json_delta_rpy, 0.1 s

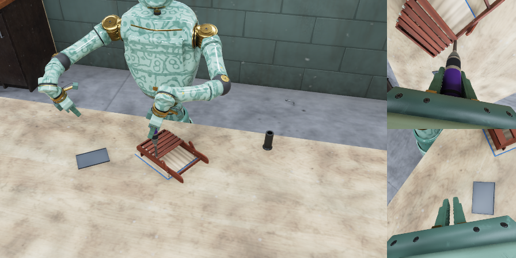R 482 -292 191, -32 27 -91, 65 76 0, 9. L 571 102 217, 3 -35 -94, 100 8 0, 32. Base. Camera 1659 533 1214, -74 -17 -65, -22 98 0

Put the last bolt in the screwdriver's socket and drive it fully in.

{"left": {"grip": 0.00}}
